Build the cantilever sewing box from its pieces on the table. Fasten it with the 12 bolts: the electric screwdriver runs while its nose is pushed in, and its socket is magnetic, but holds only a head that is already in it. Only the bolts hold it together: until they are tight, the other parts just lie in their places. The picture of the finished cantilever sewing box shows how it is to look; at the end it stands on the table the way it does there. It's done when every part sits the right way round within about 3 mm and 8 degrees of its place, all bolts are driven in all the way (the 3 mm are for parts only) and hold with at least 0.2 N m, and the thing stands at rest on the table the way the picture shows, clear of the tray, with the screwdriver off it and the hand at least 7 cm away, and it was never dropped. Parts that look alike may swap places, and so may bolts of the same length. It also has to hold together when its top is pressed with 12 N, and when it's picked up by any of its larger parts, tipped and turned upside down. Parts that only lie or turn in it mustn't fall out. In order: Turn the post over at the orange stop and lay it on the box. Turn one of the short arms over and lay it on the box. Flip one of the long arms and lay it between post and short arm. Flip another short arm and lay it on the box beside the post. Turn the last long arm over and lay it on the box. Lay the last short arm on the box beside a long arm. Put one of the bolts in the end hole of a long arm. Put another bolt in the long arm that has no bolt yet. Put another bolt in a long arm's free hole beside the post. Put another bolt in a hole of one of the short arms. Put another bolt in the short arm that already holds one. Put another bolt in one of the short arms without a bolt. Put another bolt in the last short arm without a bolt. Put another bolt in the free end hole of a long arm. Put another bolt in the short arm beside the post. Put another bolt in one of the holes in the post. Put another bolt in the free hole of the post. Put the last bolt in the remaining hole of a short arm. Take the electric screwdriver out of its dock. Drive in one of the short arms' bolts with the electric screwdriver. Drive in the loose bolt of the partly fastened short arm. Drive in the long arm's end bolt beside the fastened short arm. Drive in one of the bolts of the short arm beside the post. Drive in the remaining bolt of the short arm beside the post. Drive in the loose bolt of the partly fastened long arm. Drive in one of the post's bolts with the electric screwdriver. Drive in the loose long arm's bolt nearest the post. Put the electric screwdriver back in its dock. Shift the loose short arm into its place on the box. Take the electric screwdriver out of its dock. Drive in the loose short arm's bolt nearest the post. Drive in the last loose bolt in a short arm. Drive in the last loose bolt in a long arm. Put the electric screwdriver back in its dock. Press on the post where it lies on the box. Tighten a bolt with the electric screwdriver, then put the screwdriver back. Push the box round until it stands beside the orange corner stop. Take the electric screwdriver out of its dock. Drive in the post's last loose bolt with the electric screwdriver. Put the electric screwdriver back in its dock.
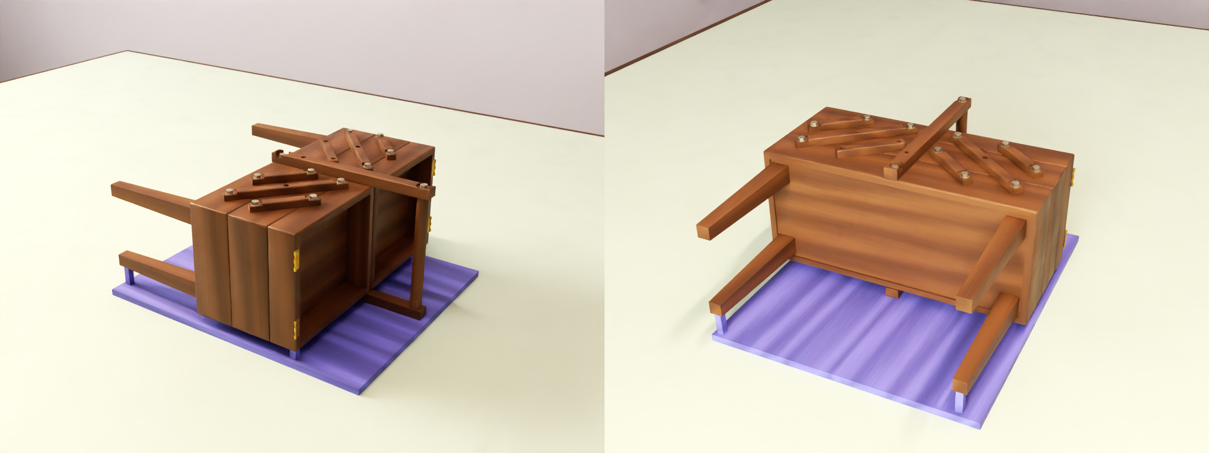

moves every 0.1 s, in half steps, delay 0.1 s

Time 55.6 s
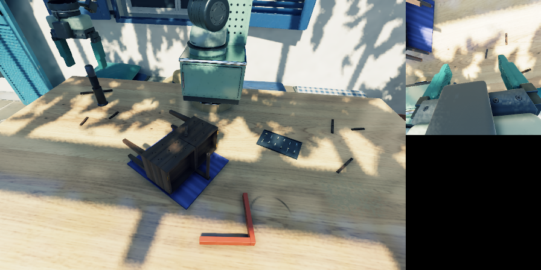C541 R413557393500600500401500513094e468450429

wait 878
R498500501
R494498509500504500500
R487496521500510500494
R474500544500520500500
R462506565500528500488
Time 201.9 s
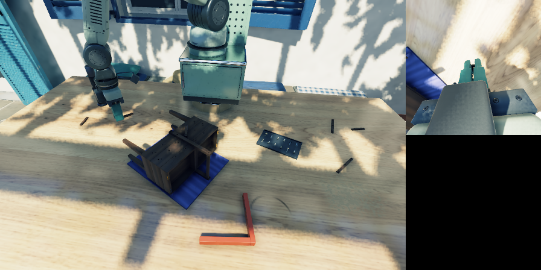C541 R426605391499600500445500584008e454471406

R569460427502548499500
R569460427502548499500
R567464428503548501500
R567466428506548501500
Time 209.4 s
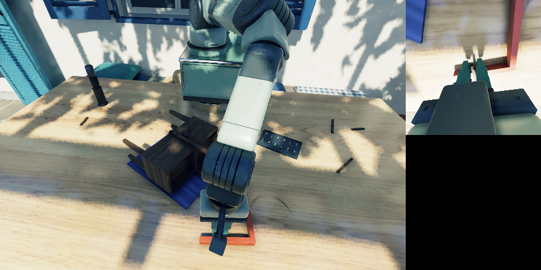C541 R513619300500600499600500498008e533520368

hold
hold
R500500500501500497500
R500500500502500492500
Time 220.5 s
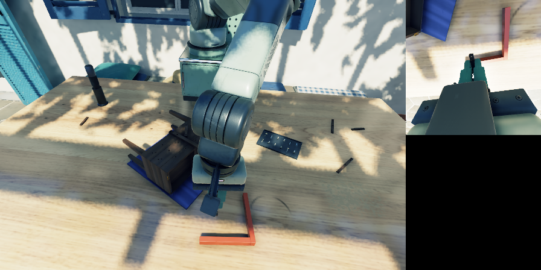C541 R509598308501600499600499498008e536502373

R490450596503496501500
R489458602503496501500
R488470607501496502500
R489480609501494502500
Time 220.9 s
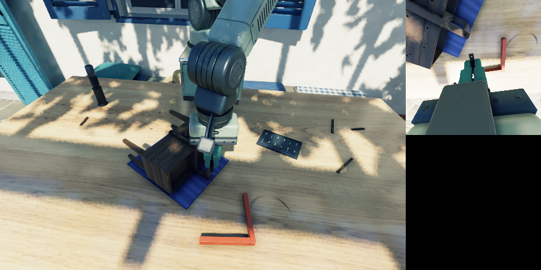C541 R507588328500600500600500501008e540483384

R487488610
R488496607502496499500
R488504607502496499500
R488512600501496502500
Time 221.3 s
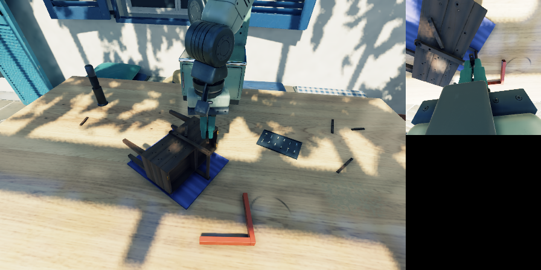C541 R504586351501600499600499504008e539470394

R490522589501496502500
R493526568
R494522541
R498514518
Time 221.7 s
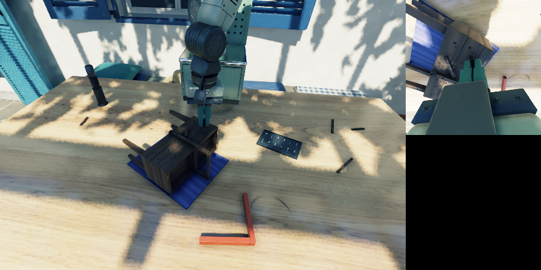C541 R503590367500600500600500507008e535463398

hold
hold
hold
hold
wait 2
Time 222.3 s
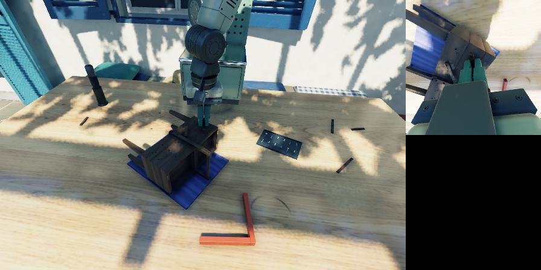C541 R502591368500600500600500506008e534463398

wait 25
R499502498
R499506498
R499510498
R500512500
R500512500
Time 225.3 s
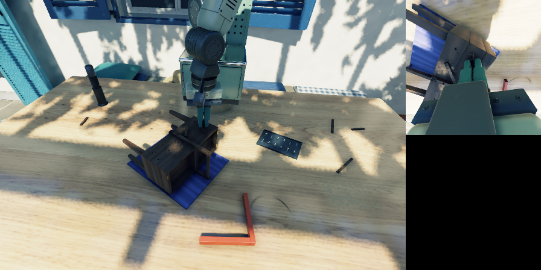C541 R502593368500600500600500506008e533464397

R500510500500498500500
R499506498
R500504500
R500504500
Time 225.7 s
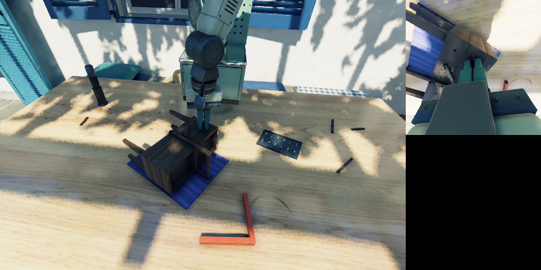C541 R502595368500600500600500507008e533465395

hold
R500502500
R500502500
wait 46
R500502500500500500507
hold
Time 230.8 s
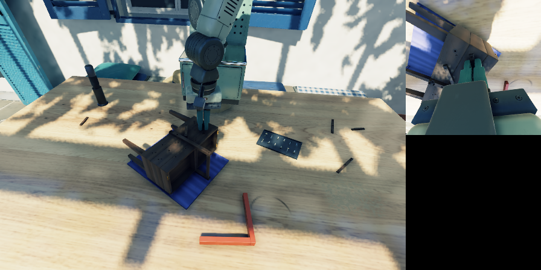C541 R502595368500600500600500507008e532466395

hold
hold
R500498500
R500496500
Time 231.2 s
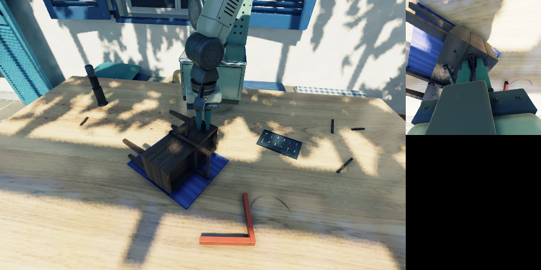C541 R502595368500600500600500507014e532466395

R500494500
R500490500
R504486499500498500504
R513486498500494500500
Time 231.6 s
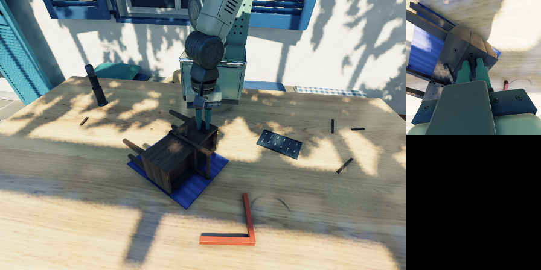C541 R502594368500600500600500507015e533465396

R528486495500486500503
R555482492500472500500
R578484491500460500500
R594492489500452500503
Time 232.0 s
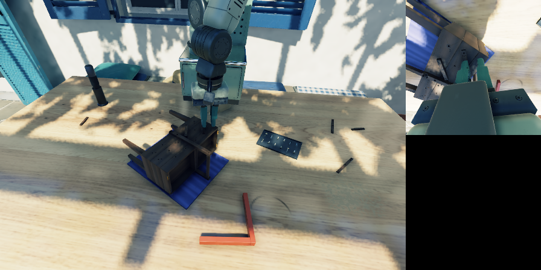C541 R508591367500600500598500518018e536463400

R600500491500450500505
R606502489500446500500
R601506489502448499508
R603510488502448499500
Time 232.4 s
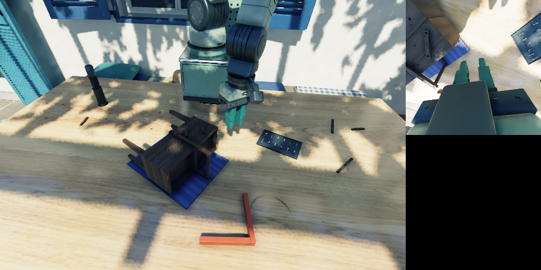C541 R528590365500600500586500551023e546463406

R603512488499448498500
R603514488499448498500
R600516488500448500505
R600516488500448500500e546530510
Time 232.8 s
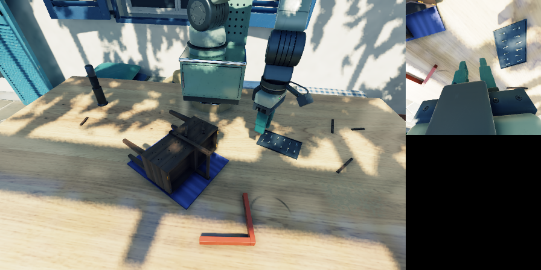C541 R550592363500600500561500579026e554467409

R600516488499450498500
R603518488499448498500
R602520487500448500505
R602522487500448500500
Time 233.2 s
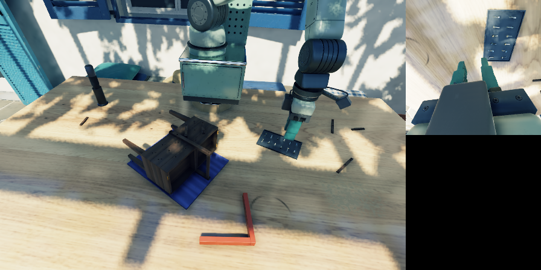C541 R570596360500600500528500596031e563473411

R598522487499450498500
R600522488499450498500
R599524489500450500505
R598530492500450500500
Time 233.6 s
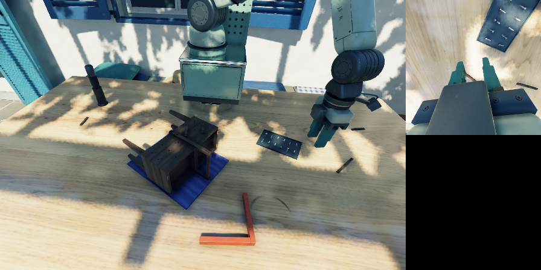C541 R592600358500600500491500600036e571483410

R597534490499452498500
R594538489501454497500
R580538490500460500503
R567542491500466500500
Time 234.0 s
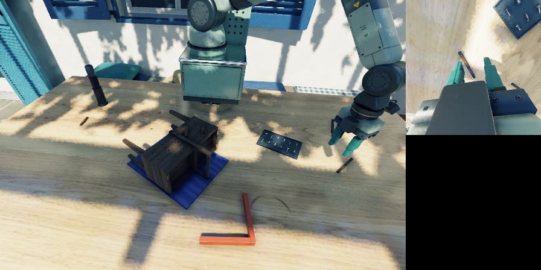C541 R611607356500600500458500591041e577496408

R549536494499476498500
R525526495499486498500
R513516498
R504508499
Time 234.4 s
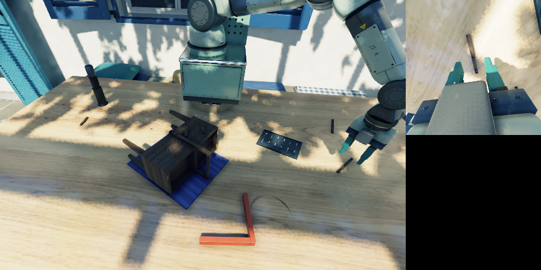C541 R622614355500600500441500581044e580508406

hold
hold
hold
hold
R500500500500498500500
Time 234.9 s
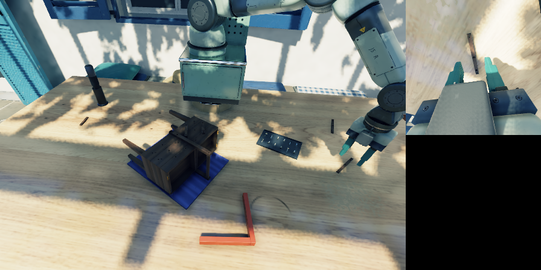C541 R623615355500600500441500581044e580509406

hold
hold
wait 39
R500500500500500500495
R496502498
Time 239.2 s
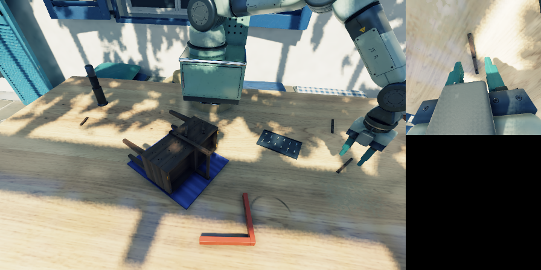C541 R623615355500600500440500580044e580509406

R492508496500500500487
R486518490
R478526486500502500493
R477530484
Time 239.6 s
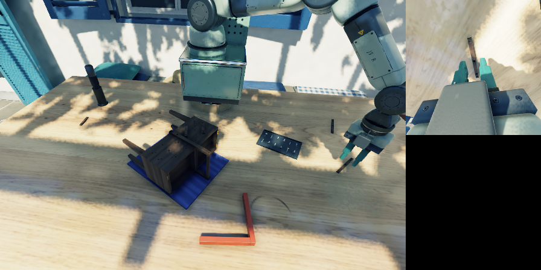C541 R621618353500600500440500580020e580510405

R482528488
R488524493
R495518496
R499512498
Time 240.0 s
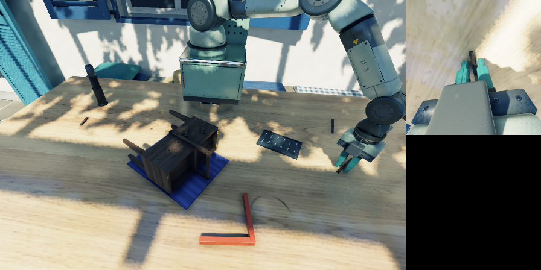C541 R617623351500600500441500581019e579513402

R500506500500500500481
hold
hold
R501502502
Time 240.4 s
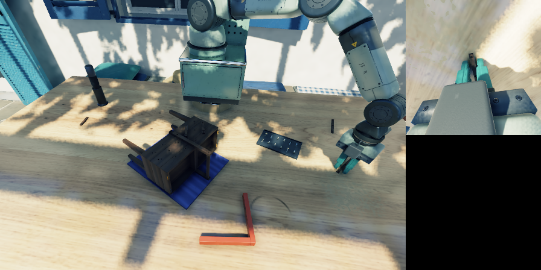C541 R617624351500600500441500581009e579514402

hold
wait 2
R493496497503502501500
R486488493504508502500
R465476480508522504500
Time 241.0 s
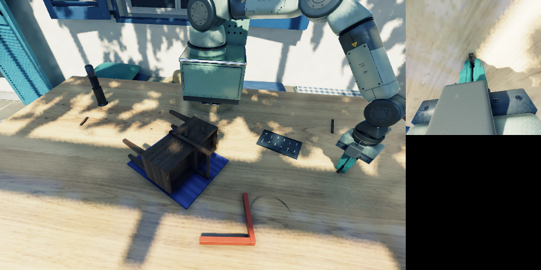C541 R617624351500600500441500581007e579514402

R442468472516536509500
R421466462521546510500
R412470458523552509500
R408476456526556506500
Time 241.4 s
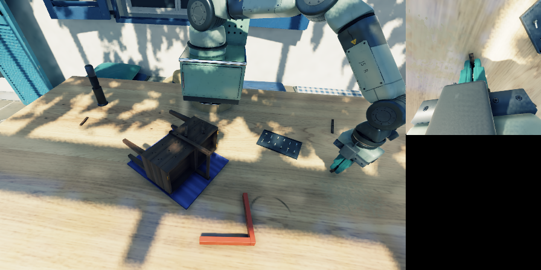C541 R606618346496599510461489592007e574512396

R408484456528556505500
R407486455528556503500
R407486455528556498500
R411486454525556495500
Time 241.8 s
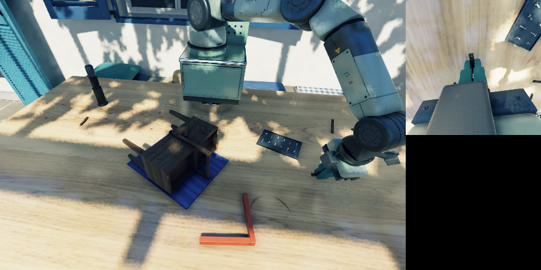C541 R587614336500595530501470595007e561515383

R408490453527558494500
R410492457526556492500
R409492458524554489500
R409492458522556485500
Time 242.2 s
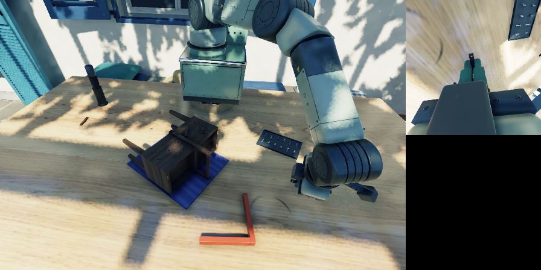C541 R568612327519588544535452580007e542521371

R410494457520556484500
R412496456519556482500
R408498453517556479500
R412500456516556477500
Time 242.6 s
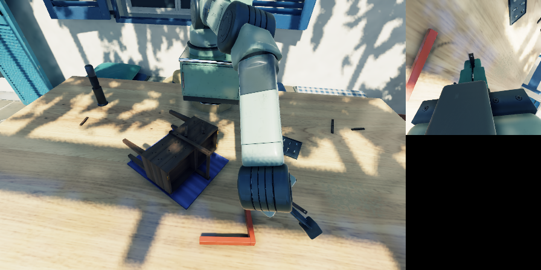C541 R549610318546577543557437553007e521527364

R410502457513556477500
R408504456510556476500
R408508456508556473500
R417514459505552475500
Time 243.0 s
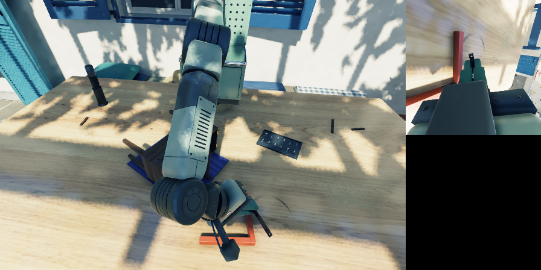C541 R530610308572564526560423522007e500534363

R426520466503546479500
R449520474502532484500
R468518485500520490500
R486512493499510496500
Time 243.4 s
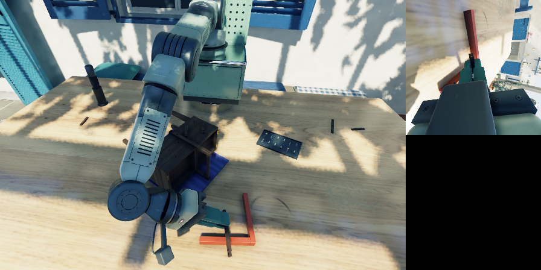C541 R515614301586551503551414502007e485541366

hold
hold
hold
hold
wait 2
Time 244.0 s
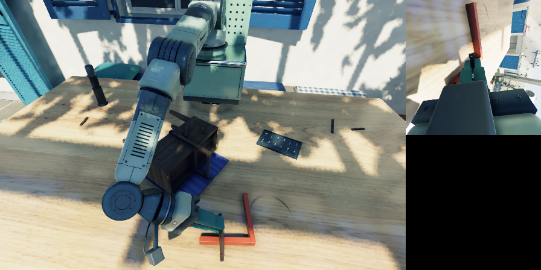C541 R514615300587549499549413500007e483543367

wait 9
R500502500
R500504500
R502506499
R502508499
R502512499
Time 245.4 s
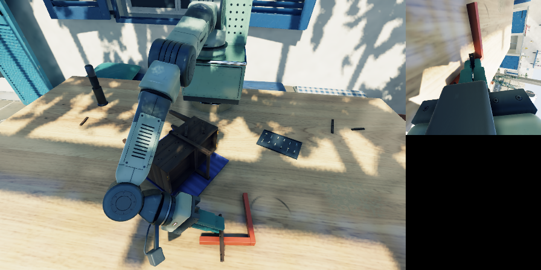C541 R514616300587549499549413500007e483544367

R500512500
R500510500
hold
R500502500500500500515
